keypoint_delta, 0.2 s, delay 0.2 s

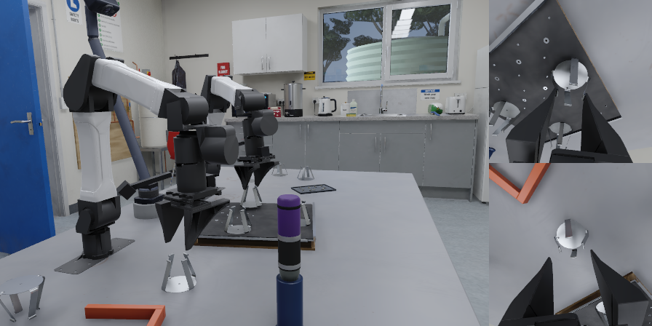R -135 254 656, 2 100 0, -74 1 67, 60. L 10 246 1073, 8 99 -8, 82 -2 57, 43. Camera 344, 0 16 99, 100 3 0

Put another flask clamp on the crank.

R500500500496500503503500497 L500503500491500495508500507
